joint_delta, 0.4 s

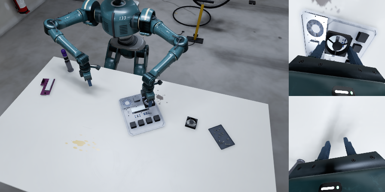R joints 98 26 -113 97 -85 69 124, 454 -90 87, 0 0 -100, 82 58 0, 42. L joints 95 57 -109 87 -87 75 155, 499 351 92, 0 0 -100, 82 58 0, 67. Torso joints 352. Base. Camera 1259 556 1136, -59 -18 -78, -29 96 0

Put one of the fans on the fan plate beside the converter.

L500500500500500500500488 B500441500
